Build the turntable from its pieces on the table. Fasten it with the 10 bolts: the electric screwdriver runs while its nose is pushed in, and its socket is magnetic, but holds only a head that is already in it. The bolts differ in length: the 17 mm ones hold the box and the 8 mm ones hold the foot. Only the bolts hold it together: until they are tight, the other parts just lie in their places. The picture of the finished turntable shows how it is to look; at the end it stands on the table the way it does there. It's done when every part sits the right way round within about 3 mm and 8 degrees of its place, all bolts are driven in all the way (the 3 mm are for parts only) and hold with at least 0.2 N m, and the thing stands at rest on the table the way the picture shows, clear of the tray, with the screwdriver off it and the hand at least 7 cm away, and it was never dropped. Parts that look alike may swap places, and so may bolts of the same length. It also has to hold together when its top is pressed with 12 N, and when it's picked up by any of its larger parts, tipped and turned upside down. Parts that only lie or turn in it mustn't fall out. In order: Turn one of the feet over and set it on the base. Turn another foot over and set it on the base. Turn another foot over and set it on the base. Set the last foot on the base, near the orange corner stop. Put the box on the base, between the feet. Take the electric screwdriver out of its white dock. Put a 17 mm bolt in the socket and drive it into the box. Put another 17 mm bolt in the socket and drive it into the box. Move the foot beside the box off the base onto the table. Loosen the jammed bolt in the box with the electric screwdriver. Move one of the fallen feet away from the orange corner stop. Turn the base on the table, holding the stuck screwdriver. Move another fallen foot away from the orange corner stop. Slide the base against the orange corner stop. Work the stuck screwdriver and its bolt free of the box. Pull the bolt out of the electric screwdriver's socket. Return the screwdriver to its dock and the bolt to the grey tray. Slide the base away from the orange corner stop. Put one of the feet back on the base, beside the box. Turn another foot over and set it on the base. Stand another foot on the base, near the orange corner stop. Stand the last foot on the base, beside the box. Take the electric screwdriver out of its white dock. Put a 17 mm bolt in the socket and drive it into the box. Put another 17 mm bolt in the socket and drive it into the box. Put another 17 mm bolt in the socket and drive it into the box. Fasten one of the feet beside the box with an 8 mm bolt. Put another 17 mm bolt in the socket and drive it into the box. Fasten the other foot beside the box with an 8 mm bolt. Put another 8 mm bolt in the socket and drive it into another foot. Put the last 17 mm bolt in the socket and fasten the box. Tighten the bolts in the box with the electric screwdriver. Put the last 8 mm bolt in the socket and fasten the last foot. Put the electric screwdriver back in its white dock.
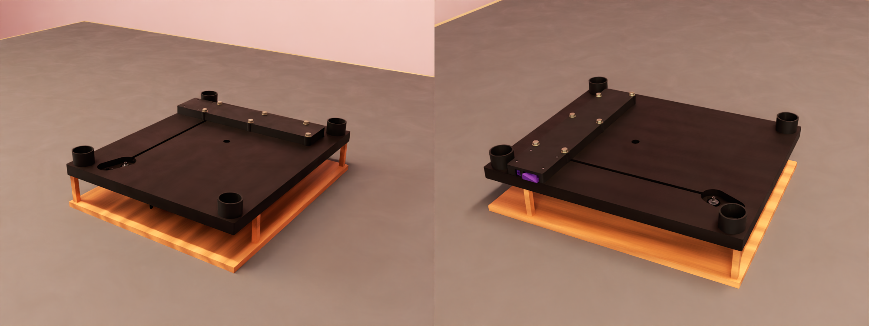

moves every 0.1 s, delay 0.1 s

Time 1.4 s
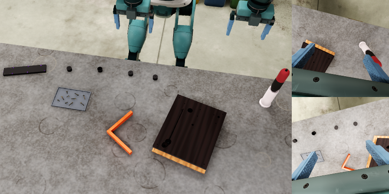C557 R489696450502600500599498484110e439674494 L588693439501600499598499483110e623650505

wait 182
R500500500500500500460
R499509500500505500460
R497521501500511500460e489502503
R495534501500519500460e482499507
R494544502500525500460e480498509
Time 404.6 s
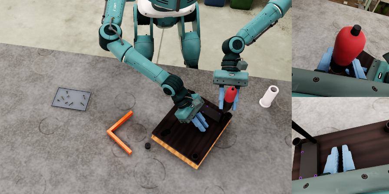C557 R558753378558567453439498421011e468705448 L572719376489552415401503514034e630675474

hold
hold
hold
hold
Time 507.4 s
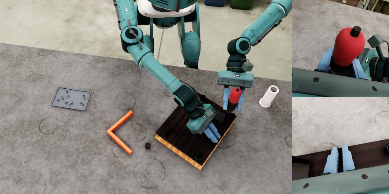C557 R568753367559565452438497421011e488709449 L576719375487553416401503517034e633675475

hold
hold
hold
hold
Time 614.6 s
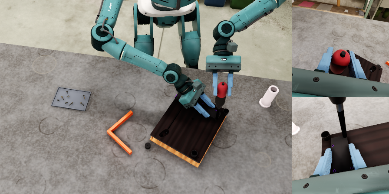C557 R565753396569555454446498416039e460708450 L565705382495546411401512512034e626666474

hold
hold
hold
L487503502502503501500
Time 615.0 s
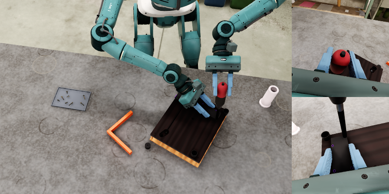C557 R565753396570555454446498416039e460708450 L565705382495546411401512512034e626666474

hold
hold
hold
hold
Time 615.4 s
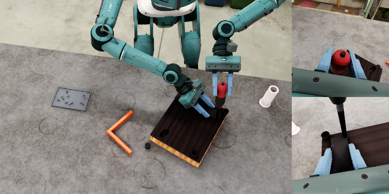C557 R565753396570555454446498416039e460708450 L565705382494546411401511512034e626666474

R500502498500500500500 L500502498500500500500
hold
hold
hold
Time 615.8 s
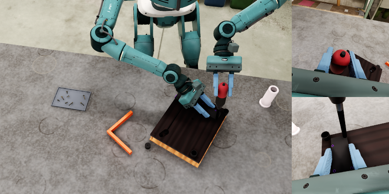C557 R565753396570555454446498416039e459709450 L566705381494546411401510512034e627667474

hold
L497502499
hold
hold
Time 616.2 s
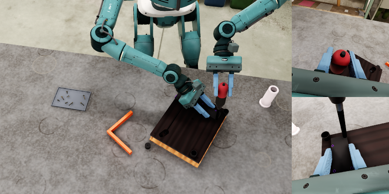C557 R565753396570555453445498416039e459708450 L566705381494546411401510512034e627667474

R500503500 L496502500
L495502500
R500504501 L494503500499500498500
R500505500 L494503500
